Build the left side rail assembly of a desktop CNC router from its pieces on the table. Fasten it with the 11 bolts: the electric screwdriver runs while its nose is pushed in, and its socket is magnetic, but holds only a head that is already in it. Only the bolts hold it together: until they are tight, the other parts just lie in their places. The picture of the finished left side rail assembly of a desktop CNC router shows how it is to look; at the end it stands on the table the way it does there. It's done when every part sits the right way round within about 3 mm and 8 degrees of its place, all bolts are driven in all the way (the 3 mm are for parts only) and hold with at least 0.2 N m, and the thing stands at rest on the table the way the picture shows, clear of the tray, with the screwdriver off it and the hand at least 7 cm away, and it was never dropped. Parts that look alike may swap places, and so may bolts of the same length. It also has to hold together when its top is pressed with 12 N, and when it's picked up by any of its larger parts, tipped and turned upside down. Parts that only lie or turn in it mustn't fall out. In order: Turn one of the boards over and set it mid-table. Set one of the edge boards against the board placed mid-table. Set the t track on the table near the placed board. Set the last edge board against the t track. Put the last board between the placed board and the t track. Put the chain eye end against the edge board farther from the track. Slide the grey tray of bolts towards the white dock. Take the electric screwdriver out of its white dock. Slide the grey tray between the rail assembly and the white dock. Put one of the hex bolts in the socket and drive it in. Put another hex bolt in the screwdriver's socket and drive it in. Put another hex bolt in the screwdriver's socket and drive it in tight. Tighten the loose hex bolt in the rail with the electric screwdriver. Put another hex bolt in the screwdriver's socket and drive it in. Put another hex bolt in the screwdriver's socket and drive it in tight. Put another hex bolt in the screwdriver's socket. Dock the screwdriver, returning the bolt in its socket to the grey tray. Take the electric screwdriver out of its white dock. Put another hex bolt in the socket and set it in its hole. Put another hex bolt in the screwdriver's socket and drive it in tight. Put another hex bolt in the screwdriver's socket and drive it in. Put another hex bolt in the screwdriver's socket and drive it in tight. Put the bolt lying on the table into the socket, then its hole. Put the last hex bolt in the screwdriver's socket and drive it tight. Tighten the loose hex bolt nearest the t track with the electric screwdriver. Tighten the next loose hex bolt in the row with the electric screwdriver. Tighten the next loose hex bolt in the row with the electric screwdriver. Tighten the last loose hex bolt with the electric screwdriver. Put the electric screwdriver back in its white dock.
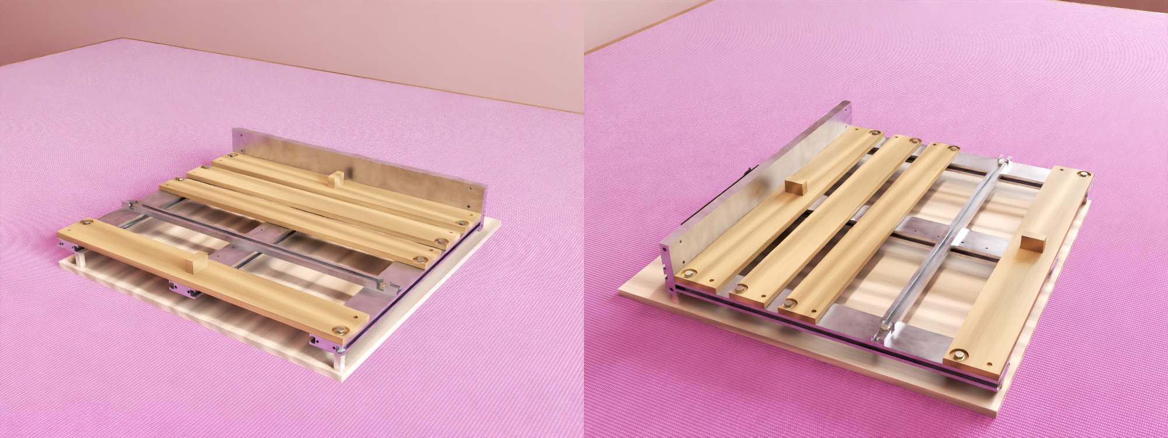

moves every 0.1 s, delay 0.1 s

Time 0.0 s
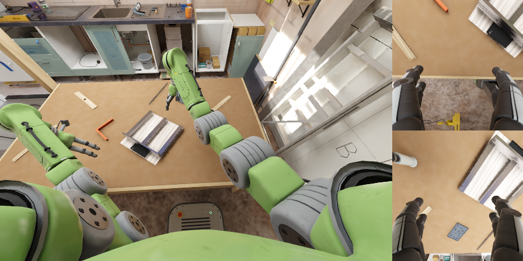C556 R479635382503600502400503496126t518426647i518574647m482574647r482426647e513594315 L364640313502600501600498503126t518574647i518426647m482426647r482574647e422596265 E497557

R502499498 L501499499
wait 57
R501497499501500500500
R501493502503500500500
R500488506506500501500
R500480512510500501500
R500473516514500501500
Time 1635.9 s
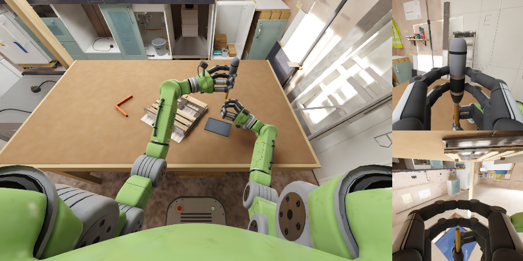C558 R536631374425490566434500425000t518494630i518505630m482507630r482494631e555632262 L533590373595498531531502405023t518519646i518480646m482480646r482519645e459616283 E500558

L499507499i501544472m501544472r501459475
L499505499i501544472m501544472r501459475
L499505499i501544472m501544472r501459475
L499506499i501544472m501544472r501459475
L499507499i501544472r501459475
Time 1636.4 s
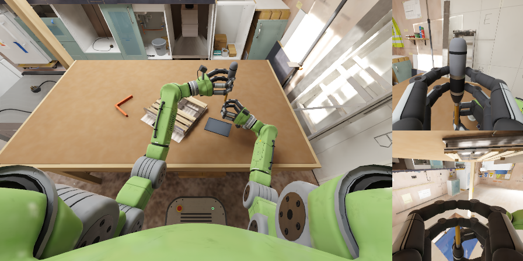C558 R536631374425490566434500425000t518494630i518505630m482507630r482494631e555632262 L533594373595498531531502405023t518519646i518480646m482480646r482519645e458618282 E500558

L499507499i501544472r501459475
L499507499i501544472r501459475
Li501544472r501459475
L499504499i501544472r501459475
Li501544472r501459475
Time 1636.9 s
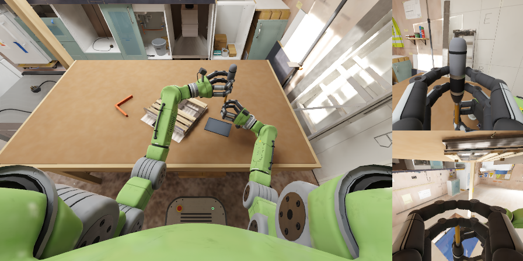C558 R536632374425490566434500425000t518494630i518505630m482507631r482494631e555632262 L533596373595497531531502405023t518519646i518480646m482480646r482519645e458619281 E500558

L498503499i501544472r501459475
Ri500493496 Li501544472r501459475
L499502498i501544472r501459475
Li501544472r501459475
L500501497r501459475
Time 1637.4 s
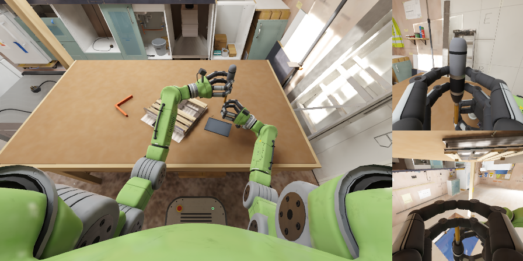C558 R536631374425490566434500425000t518494630i518505630m482506630r482496629e555632262 L533597373595497531531502405023t518519646i518480646m482480646r482519645e458619281 E500558

L501501498r501459475
Lr501459475
Lr501459475
hold
L499499499
L499498498
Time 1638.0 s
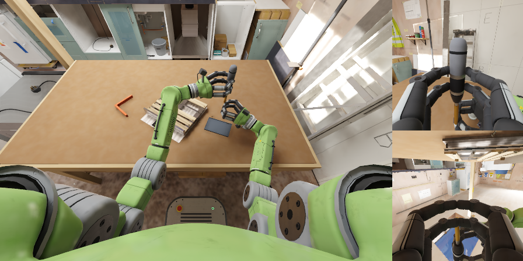C558 R536631374425489566434500425000t518494630i518505630m482506630r482496629e555632262 L533597373595497531531502405023t518519646i518480646m482480646r482519645e458619281 E500558

L499497498
L500496498
Lm500544473
hold
Li500544473
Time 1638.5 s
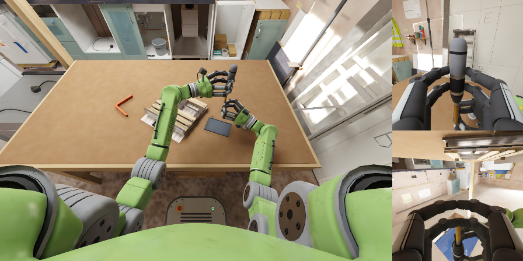C558 R536631374425489566434500425000t518494630i518505630m482506630r482496629e555632262 L533596373595498531531502405023t518519646i518480646m482480646r482519645e458619281 E500558

hold
Lt501469484
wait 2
Ri500494497m500495497r500505498
Rt500503498i500495497r500504498
R499501499i500495498m500496498
R499503499r500503498
R499505499t500503499
R499508499i500495498
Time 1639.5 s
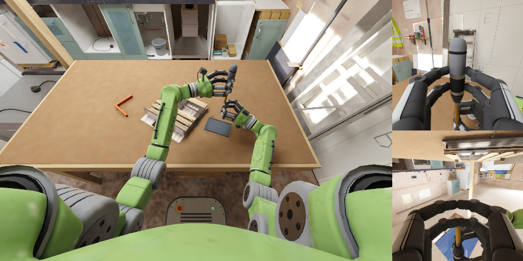C558 R536632374425490566434500425000t518494630i518505630m482506630r482495630e555632262 L533596373595498531531502405023t518519646i518480646m482480646r482519645e458618281 E500558

R500511499
R500513499
R500510499r500503499
R500504499
Rt500503498 L499498499
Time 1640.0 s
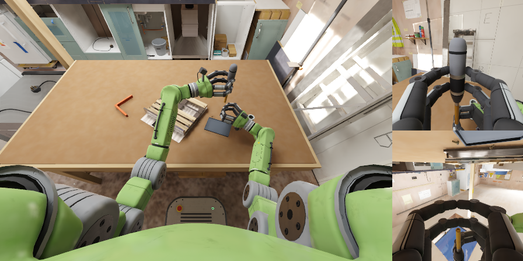C558 R536638374425490566434500425000t518493631i518505631m482506630r482495629e555633262 L533596373595498531531502405023t518519646i518480646m482480646r482519645e458619281 E500558

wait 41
Lr501459475
Lr501459475
Lr501459475
Lr501459475
Lr501459475
Lr501459475
Lr501459475
Lr501459475
Lr501459475
Lr501459475
Lr501459475
Lr501459475
Lr501459475
Li501544472r501459475
Li501544472r501459475
Lr501459475
Lr501459475
Lr501459475
Lr501459475
Lr501459475
Lr501459475
L498499499r501459475
L494501500501499500500r501459475
L488504501500498500500r501459475
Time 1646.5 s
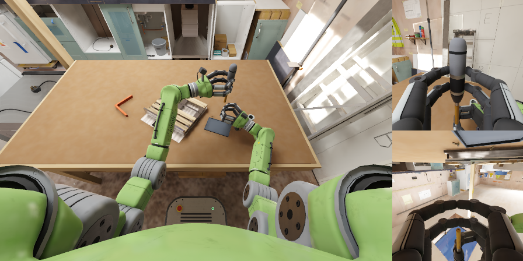C558 R536638374425490566434500425000t518493631i518505631m482506630r482495630e555633262 L533596373595498531531502405023t518519646i518480646m482480646r482519645e458618281 E500558

L478507502500496500500r501459475
L470510503500493500500r501459475
L463514504500492500500r501459475
L459517505500491500500r501459475
L459517505499491500500r501459475
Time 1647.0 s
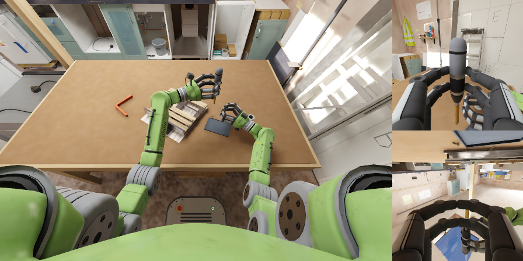C558 R536638374425490566434500425000t518493631i518505631m482506630r482495630e555633262 L518602375591498541541502409023t518519646i518480646m482480646r482519645e454622276 E500558

L461515504499491500500m501544472r501459475
L464513504500492500500m501544472r501459475
L468511504500493500500r501459475
L476508503500495500500r501459475
L486505501500497500500r501459475
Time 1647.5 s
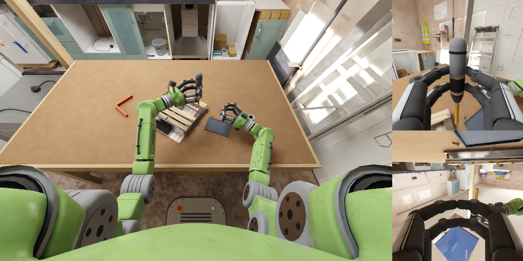C558 R536638374425490566434500425000t518493631i518505631m482506630r482495630e555633262 L498610378584499554554501416023t518519646i518480646m482480646r482519645e449626269 E500558

R502499497 L494501500r501459475
R504499495 Lr501459475
R507499492 L500498499r501459475
R510500490 Lr501459475
R512500489498500499500 Lr501459475
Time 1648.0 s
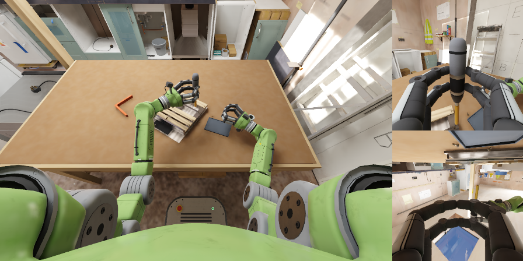C558 R538638372426490566434500425000t518493631i518505631m482506630r482495630e555633261 L496611379583499556556501417023t518519646i518480646m482480646r482519645e448626268 E500558

R512499491496500497500t500502499i500497498m500497499r500502499 Li501544473m501544473r501459475
R509496497493500494500t500490507i500510508m500510509r500489509 Li501544473m501544473r501459475
R505494504488500490500t500463516i500533515m500532515r500467515 Li501544472m501544472r501459475
R502491511483501486500t500450515i500553515m500550515r500449515 Li501544472m501544472r501459475
R501489515480502484500t500457507i500544507m500542507r500457508 Li501544472m501544472r501459475
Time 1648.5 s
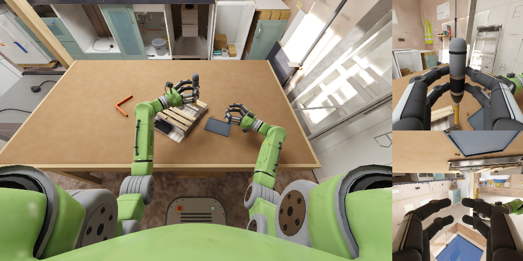C558 R543637371426508566433496426037t518471644i518524643m482524642r482476642e556631260 L496611379583499556556501417023t518519646i518480646m482480646r482519645e448626269 E500558

R499491514479502483500t500476500i500529501m500530501r500470502e504479520 Li501544473m501544473r501459475
R497496512479503482500 Li501544473m501544473r501459475
R495503509479503482500 Li501544472m501544472r501459475
R494511506479504482500m500502500 Li501544472m501544472r501459475
R493512506480504482500 Li501544473m501544473r501459475
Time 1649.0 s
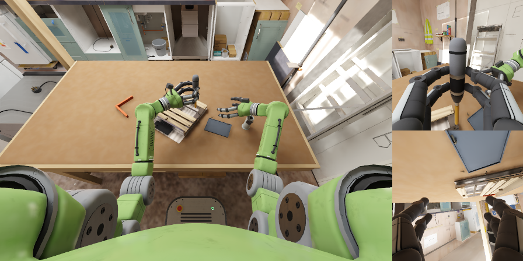C558 R542640378439555557428490432109t518437646i518562647m482563646r482438647e557623271 L496613379583499556556501417023t518519646i518480646m482480646r482519645e448626268 E500558

R493514505480504482500 Li501544473m501544473r501459475
R492514504481505481500 Li501544473m501544473r501459475
R490513503481506481500 Li501544472m501544472r501459475
R488511500481506481500 Li501544472m501544472r501459475
R486509498482505481500 Li501544473m501544473r501459475
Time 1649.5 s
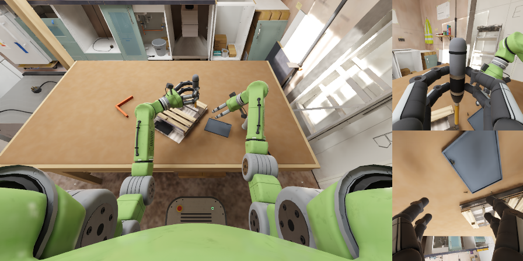C558 R538649380468588535418493443109t518437646i518562647m482563646r482437647e553615284 L496613379583499556556501417023t518519646i518480646m482480646r482519645e448626268 E500558

R486507497483505482500 Li501544473m501544473r501459475
R487504496486505484500 Li501544473m501544473r501459475
R491502497490504489500 Li501544473m501544473r501459475
R495501498494502493500 Li501544473m501544473r501459475
R498500498 Li501544473m501544473r501459475
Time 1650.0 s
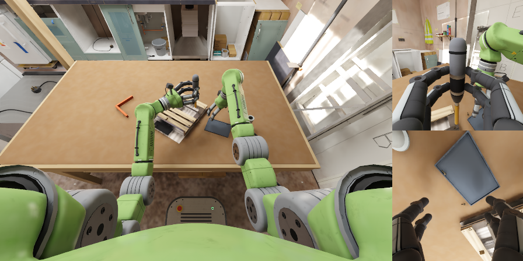C558 R534653379495599512413502451109t518437646i518562647m482563646r482437647e544605295 L496613379583499556556501417023t518519646i518480646m482480646r482519645e449626268 E500558

R499499498499500499500 Li501544473m501544473r501459475
Li501544473m501544473r501459475
L500499499i501544473m501544473r501459475
Li501544473m501544473r501459475
Li501544473m501544473r501459475
Li501544473m501544473r501459475
Li501544473m501544473r501459475
Li501544473m501544473r501459475
Li501544473m501544473r501459475
Li501544473m501544473r501459475
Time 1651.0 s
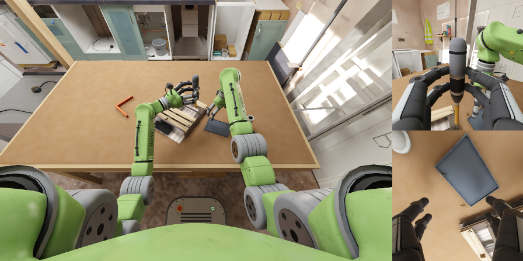C558 R533653378497599510413503451109t518437646i518562647m482563646r482437647e543603297 L496613379583499556556501417023t518519646i518480646m482480646r482519645e449626268 E500558

Li501544473m501544473r501459475
Li501544473m501544473r501459475
Li501544473m501544473r501459475
Li501544473m501544473r501459475
Li501544473m501544473r501459475
Li501544473m501544473r501459475
Li501544473m501544473r501459475
Li501544473m501544473r501459475
Li501544473m501544473r501459475
Li501544473m501544473r501459475
Li501544473m501544473r501459475
Li501544473m501544473r501459475
Li501544473m501544473r501459475
Li501544473m501544473r501459475
Li501544473m501544473r501459475
Li501544473m501544473r501459475
Li501544473m501544473r501459475
Li501544473m501544473r501459475
Li501544473m501544473r501459475
Li501544473m501544473r501459475
Li501544473m501544473r501459475
Li501544473m501544473r501459475
Li501544473m501544473r501459475
Li501544473m501544473r501459475
Li501544473m501544473r501459475
Li501544473m501544473r501459475
Li501544473m501544473r501459475
Li501544473m501544473r501459475
R500500499500504500500 Li501544473m501544473r501459475
R500501500500510501500t500503500m500499500 Li501544473m501544473r501459475
R499502501499520501500t500508500i500494500m500493500r500506500 Li501544473m501544473r501459475
R499502502499531502500t500513500i500489500m500488500r500511500 Li501544473m501544473r501459475
R498503502498539502500i500489500m500488500r500511500 Li501544473m501544473r501459475
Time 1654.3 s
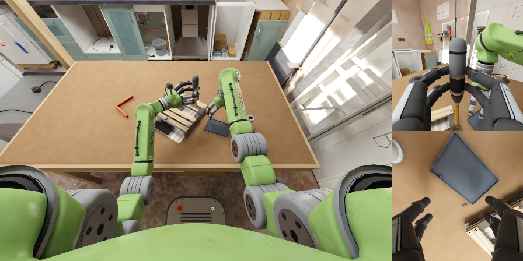C558 R533654379498600509404501471101t518443646i518559647m482559647r482440647e543603297 L496613379583499556556501417023t518519646i518480646m482480646r482519645e449626268 E500558

R499503503498543502500t500506500i500489500m500488500r500511500 Li501544473m501544473r501459475
R498502503498545503500t500503500i500489497m500488495r500511497 Li501544473m501544473r501459475
R498503502498546503500t500503500i500489493m500488491r500511494 Li501544473m501544473r501459475
R498503503499546502500t500506500i500488488m500487486r500512489 Li501544473m501544473r501459475
R498503503499546502500t500508495i500488486m500488488r500513486 Li501544473m501544473r501459475
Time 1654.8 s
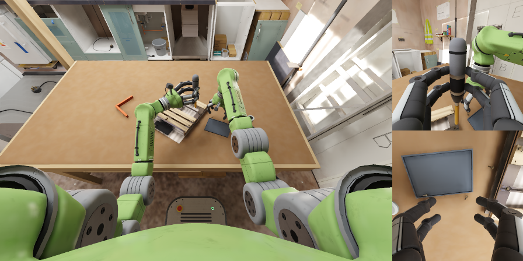C558 R533656381500600505414497551072t518452646i518541642m482539640r482459643e542598299 L496613379583499556556501417023t518519646i518480646m482480646r482519645e449626268 E500558

R498502503498546502500t500509492i500489490m500489493r500511490 Li501544473m501544473r501459475
R499502503498546502500t500509489i500489495m500491497r500510494e498498507 Li501544473m501544473r501459475
R499502503499546502500t500511488i500495499m500496499r500508498 Li501544473m501544473r501459475e500500501
R498502502499546502500t500510492i500495500m500496500e498504505 Li501544473m501544473r501459475
R497501502499546501500t500508496r500503500 Li501544473m501544473r501459475e500497501
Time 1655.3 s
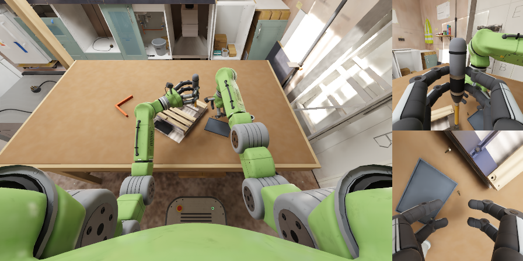C558 R532658382500600502484498599041t518469633i518526631m482525630r482475630e541595302 L496612379583499556556501417023t518519646i518480646m482480646r482519645e449627268 E500558

R497504501499546501500t500501501i500499500m500499500e497502506 Li501544473m501544473r501459475
R497501503500546501500t500501499i500495499m500495499r500504499e498503505 Li501544473m501544473r501459475e500496501
R498505501499546501500i500495498m500495498r500505498 Lt499470485i501544473m501544473r501459475
R498500503500546501500t500501498i500495498e498500506 Li501544473m501544473r501459475
R498503502499546501500t500501500i500502501m500502501r500497501 Li501544473m501544473r501459475e500500501
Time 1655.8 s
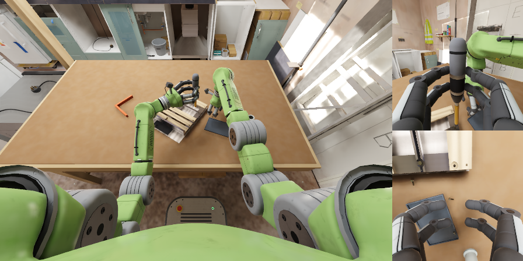C558 R530659383499600500565500576031t518473630i518520629m482520629r482480629e540594305 L496611379583499556556501417023t518519646i518480646m482480646r482519645e449625268 E500558

R498503502500546501500t500504501e498501506 Lt500470484i501544473m501544472r501459475
R498501503500546501500e498502505 Li501544473m501544472r501459475e500497501
R499504501500546501500 Li501544473m501544472r501459475
R498499503501545501500m500501500e498499505 Li501544473m501544472r501459475
R499504500500539500500 Li501544473m501544472r501459475e500500501
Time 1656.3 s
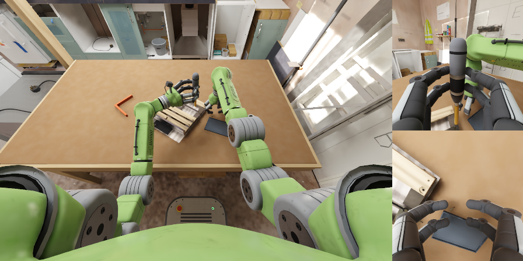C558 R528660385497600501600503500029t518477631i518523631m482522631r482477630e539593307 L496610379583499556556501417023t518519646i518480646m482480646r482519645e449624268 E500558

R499506501500531500500e498500505 Li501544473m501544472r501459475
R499505501500520500500 Li501544473m501544472r501459475
R500506499500510500500 Li501544473m501544472r501459475
R500501499 Li501544473m501544472r501459475
R500501498 Li501544473m501544472r501459475
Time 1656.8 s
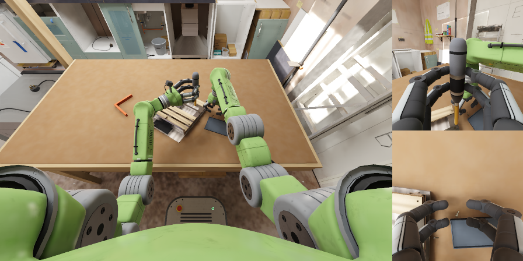C558 R527662386498600502591503459029t518477631i518523631m482523631r482477631e539592309 L496610379583499556556501417023t518519646i518480646m482480646r482519645e449624268 E500558

Li501544473m501544472r501459475
Li501544473m501544472r501459475
Li501544473m501544472r501459475
Li501544473m501544472r501459475
Li501544473m501544472r501459475
Li501544473m501544472r501459475
Li501544473m501544472r501459475
Li501544473m501544472r501459475
Li501544473m501544472r501459475
Li501544473m501544472r501459475
Li501544473m501544472r501459475
Li501544473m501544472r501459475
Li501544473m501544472r501459475
Li501544473m501544472r501459475
Li501544473m501544472r501459475
Li501544473m501544472r501459475
Li501544473m501544472r501459475
Rt500502500i500498500m500498500r500502500 Li501544473r501459475
Rt500505500i500495500m500492500r500508500 Li501544473r501459475
R500500498i500495500m500493500r500510500 Li501544473r501459475
Rt500504500i500495500r500505500e500504501 Li501544473r501459475
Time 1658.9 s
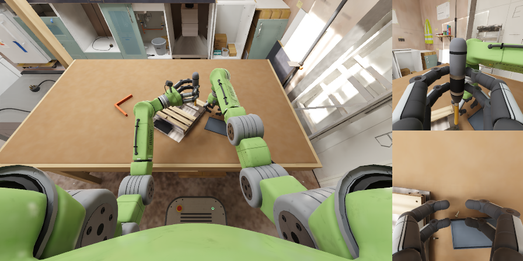C558 R527662386498600502591503460023t518481631i518520631m482519631r482481631e538592309 L496610379583499556556501417023t518519646i518480646m482480646r482519645e449624268 E500558

R500500499500501500500i500495500m500495500r500505500
R501500499t500502500i500495500
R501501499t500503500e501504501
R501503498t500504500 Le500497501
R500503499500501500500t500502498i500497498m500496498r500504498e500503502
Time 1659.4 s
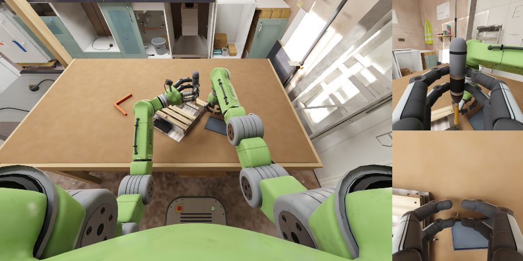C558 R527661386498600502591503459012t518485631i518513631m482513631r482487631e539592309 L496608379583499556556501417023t518519646i518480646m482480646r482519645e449623268 E500558

R500501500t500502498i500495498m500495498r500504498
R500503498500501500500t500501500i500500501m500501500r500499500
R501502499i500501501m500502501
R501503498500501500500 Lt501470484
R501502498i500501500r500499501
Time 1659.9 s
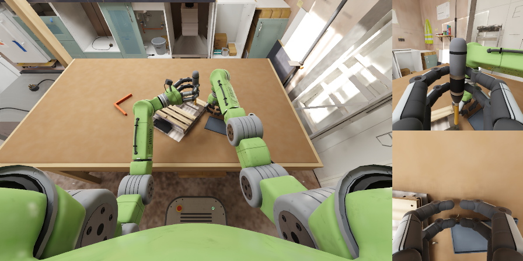C558 R527663386498600502590503457008t518488630i518512631m482512630r482488630e539594309 L496608379583499556556501417023t518519646i518480646m482480646r482519645e449623268 E500558

R500502498500501500500
R500504498
R499506498
R499506498
R500505499
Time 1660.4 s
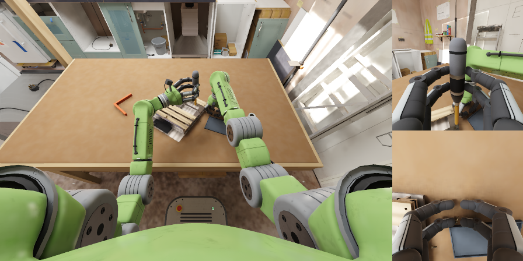C558 R527666386498600502590502456009t518488631i518512631m482512630r482487631e539595309 L496608379583499556556501417023t519519646i518480646m482480646r482519645e449623268 E500558

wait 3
Rm500501500
Rm500501501
hold
Rm500501501
Rr500499501
Rm500502501
hold
Rt500502500i500498500m500499501r500502501
R501501498t500505500i500495500m500496500r500505500
Rt500505500m500495500
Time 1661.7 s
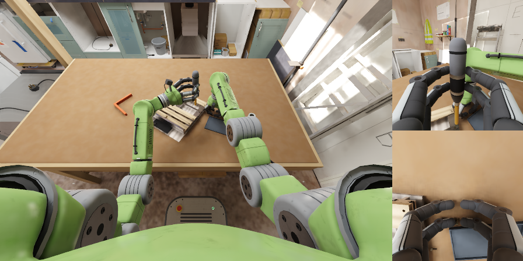C558 R527667386498600502590503456008t518488631i518512630m482512630r482488630e539595309 L496608379583499556556501417023t519519646i518480646m482480646r482519645e449623268 E500558

Rt500504500i500495500m500495500r500505500
Rt500504500i500495500m500496500r500504500
Rt500500499i500499499m500499499r500501499
Rt500501499i500497498m500498499r500502499
hold
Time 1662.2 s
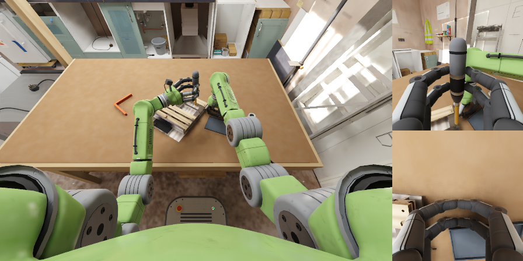C558 R527667386498600502590503456000t518493631i518507631m482507630r482493630e539595309 L496608379583499556556501417023t519519646i518480646m482480646r482519645e449623268 E500558

Rt500501499
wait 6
Re499479505
Le500500501
Re500492502
R500500498 Li501544473
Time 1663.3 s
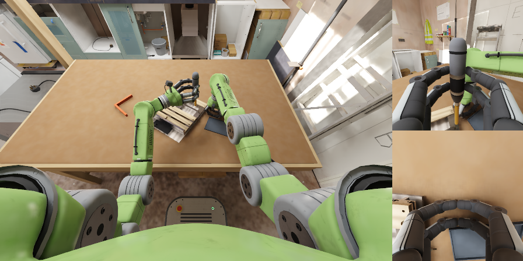C558 R527668386498600502590503456000t518493630i518506630m482507629r482493629e538591310 L496609379583499556556501417023t519519646i518480646m482480646r482519645e449623268 E500558

R500497498e500501500 Li501544473
R500496498 Li501544473
Li501544473r501458475
Li501544473r501458475
Li501544473m501544473r501458475
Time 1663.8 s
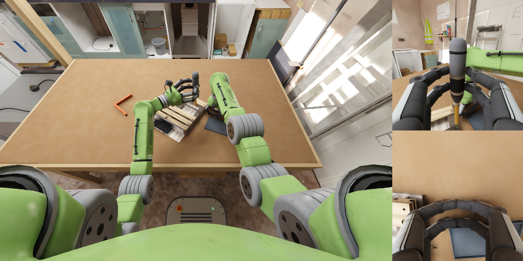C558 R527667386498600502590502456000t518493630i518506630m482507630r482493630e538592309 L496609379583499556556501417023t519519646i518480646m482480646r482519645e449624268 E500558

R500499499 Li501544473m501544473r501458475
Li501544473r501458475
Li501544473r501458475
R500497499t500503498i500495497m500495497r500505497 Li501544473r501458475
R500494499t500506497i500491495m500491495r500509495 Li501544473r501458475
R499490499t500507496i500489493m500489493r500511493e500501501 Li501544473r501458475
R499488499 Li501544473r501458475
R500490499t500506496 Li501544473r501458475
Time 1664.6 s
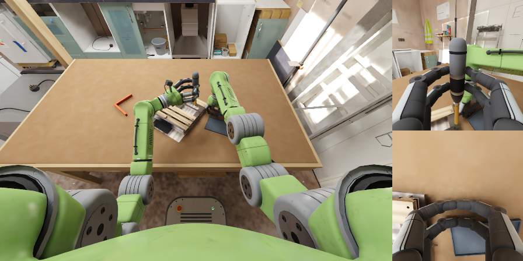C558 R527665386498600502590503456000t518494630i518505630m482507630r482494630e538591309 L496609379583499556556501417023t519519646i518480646m482480646r482519645e449624268 E500558

R501494499e501501502 Li501544473r501458475
Li501544473r501458475e500497501
Li501544473r501458475
Li501544473m501544473r501458475
Li501544473m501544473r501458475
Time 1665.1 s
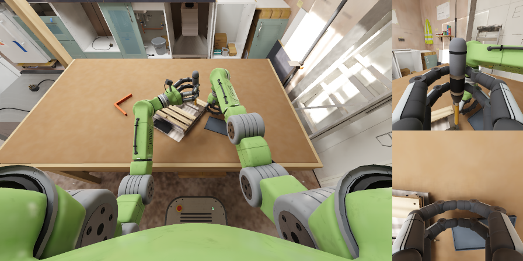C558 R527662386498600502590503456000t518494630i518505629m482507630r482494630e538591309 L496608379583499556556501417023t519519646i518480646m482480646r482519645e449624268 E500558

Li501544473m501544473r501458475
Li501544473m501544473r501458475
Li501544473m501544473r501458475
Li501544473m501544473r501458475
Li501544473m501544473r501458475
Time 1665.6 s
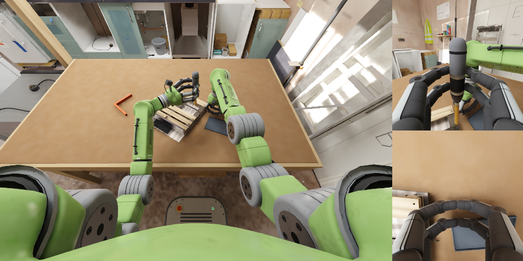C558 R527662386498600502590503456000t518494630i518505629m482507630r482494630e538591309 L496609379583499556556501417023t519519646i518480646m482480646r482519645e449624268 E500558

Li501544473m501544473r501458475
Li501544473m501544473r501458475
Ri500491494 Li501544473m501544473r501458475
Rt500503498i500495497m500494496r500506496 Li501544473m501544473r501458475
Rt500501499i500497498m500497498r500504498 Li501544473m501544473r501458475
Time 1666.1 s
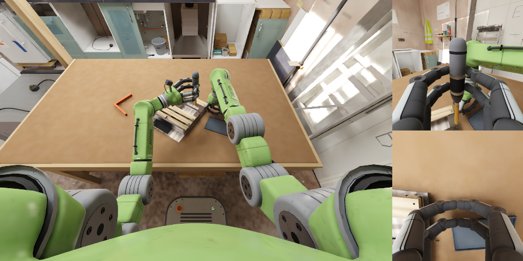C558 R527662386498600502590503456000t518494629i518505629m482506630r482494630e538591309 L496609379583499556556501417023t519519646i518480646m482480646r482519645e449624268 E500558

Li501544473m501544473r501458475
Rt500502499 Li501544473m501544473r501458475
Li501544473m501544473r501458475
R500501499 Li501544473m501544473r501458475
R501506498e501509501 Li501544473m501544473r501458475
R501509498r500503498 Li501544473m501544473r501458475e500500501
R501509499e500510502 Li501544473m501544473r501458475
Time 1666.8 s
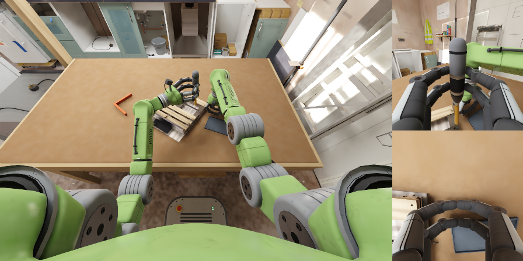C558 R527663386498600502590502456000t518493630i518505630m482507630r482494630e538591309 L496607379583499556556501417023t519519646i518480646m482480646r482519645e449623268 E500558

R500505500 Li501544473m501544473r501458475e500497501
R500505498e500506501 Li501544473m501544473r501458475
R500500499t500502499i500497498 Li501544473m501544473r501458475
Rt500499500i500501500m500500499r500499500 Li501544473m501544473r501458475
Rt500496501i500505501m500504501r500495501 Li501544473m501544473r501458475
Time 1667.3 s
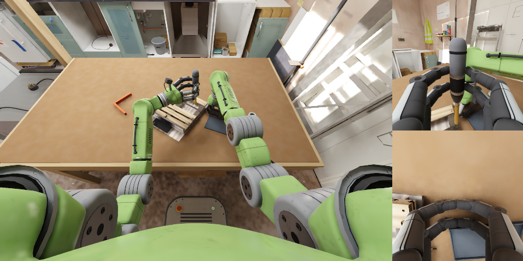C558 R527665386498600502590503456000t518493630i518506630m482506629r482494630e538594309 L496606379583499556556501417023t519519646i518480646m482480646r482519645e449622268 E500558

Rt500495501i500507501m500506501r500493501 Li501544473m501544473r501458475
Li501544473m501544473r501458475
Lt499470485i501544473m501544473r501458475
Ri500501500r500499500 Li501544473m501544473r501458475
Li501544473m501544473r501458475
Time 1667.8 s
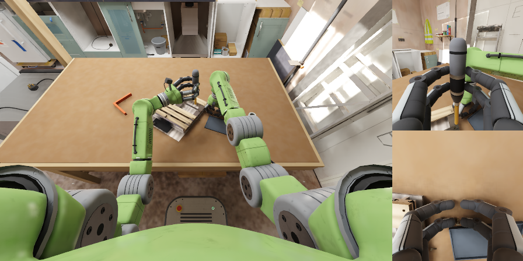C558 R527665386498600502590503456008t518488631i518512631m482512630r482487631e539594309 L496606379583499556556501417023t518519646i518480646m482480646r482519645e449622268 E500558

Li501544473m501544472r501459474
Li501544473m501544472r501459474
Li501544473m501544472r501459475
Li501544473m501544472r501459475
Lt501470484i501544473m501544472
Li501544473m501544472
Li501544473m501544472
Li501544473m501544473r501458475
Li501544473m501544473r501458475
Li501544473m501544473r501458475
R501500499 Li501544473m501544472r501458474
R500501499 Li501544473m501544472r501458474
R500501499 Li501544473m501544473r501458475
R500501498 Li501544473m501544473r501458475
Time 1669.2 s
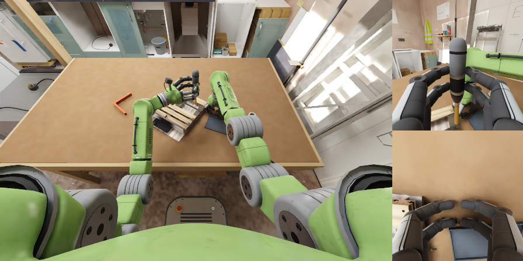C558 R527665386498600502590503456009t518488631i518512631m482512630r482488630e539594309 L496606379583499556556501417023t518519646i518480646m482480646r482519645e449622268 E500558

Li501544473m501544473r501458475
Rt500504500i500496500m500497501r500503501 Li501544473m501544472r501458474
Rt500505500i500495500m500496501r500504501 Li501544473m501544472r501458474
Rt500505500i500495500m500496501r500504501 Li501544473m501544472r501458474
R500502499t500504500i500495500m500495500r500505500 Li501544473m501544473r501458475
Rt500504500i500496500m500495500r500505500 Li501544473m501544473r501458475
